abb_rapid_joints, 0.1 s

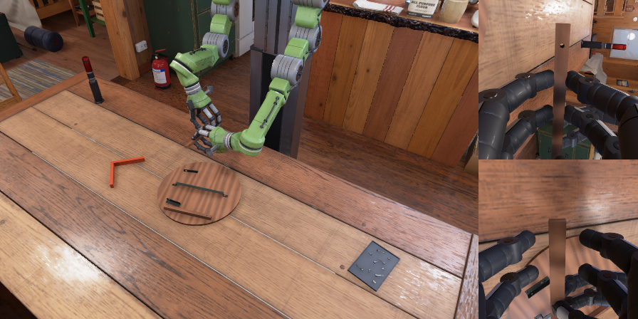R joints -15 -21 59 69 66 -123 -28, 440 -1 898, 0 39 -92, -1 92 39, 40, tips 18 -28 147, 18 28 146, -18 28 147, -18 -28 146. L joints 6 0 57 14 102 -107 104, 517 9 893, -1 -93 -36, -1 -36 93, 5, tips 18 12 146, 18 -9 147, -18 -10 146, -18 11 146. Torso joints 762. Base. Camera 1262 704 1710, -61 -42 -68, -56 83 0
T_ROB_R: MoveAbsJ [-15.2,-21.2,58.5,68.9,65.6,-123.4,-27.7], vmax, fine, tool0;
T_ROB_R: g_MoveTo 39.8;
T_ROB_R: Set_thumb [18.4,-28.0,146.7];
T_ROB_R: Set_index [18.4,27.8,146.5];
T_ROB_R: Set_middle [-18.4,28.1,146.6];
T_ROB_R: Set_ring [-18.4,-28.0,146.3];
T_ROB_L: MoveAbsJ [5.7,-0.2,56.9,14.5,101.8,-107.4,104.0], vmax, fine, tool0;
T_ROB_L: g_MoveTo 4.9;
T_ROB_L: Set_thumb [18.1,11.7,146.4];
T_ROB_L: Set_index [18.4,-9.2,146.9];
T_ROB_L: Set_middle [-18.4,-9.9,145.9];
T_ROB_L: Set_ring [-18.4,11.2,146.3];
Set_torso [761.7];
Set_base [0.0,0.0,0.0];

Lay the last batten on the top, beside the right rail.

T_ROB_R: MoveAbsJ [-15.0,-21.5,59.1,69.0,66.0,-124.1,-27.3], vmax, fine, tool0;
T_ROB_R: Set_thumb [18.4,-28.1,146.6];
T_ROB_R: Set_index [18.4,28.0,146.4];
T_ROB_R: Set_middle [-18.4,28.3,146.5];
T_ROB_R: Set_ring [-18.4,-28.1,146.2];
T_ROB_L: g_MoveTo 0.0;
T_ROB_L: Set_thumb [18.1,-6.5,137.7];
T_ROB_L: Set_index [18.4,17.8,131.9];
T_ROB_L: Set_middle [-18.4,14.4,133.3];
T_ROB_L: Set_ring [-18.4,-14.3,133.0];
Set_base [-0.1,0.0,0.0];
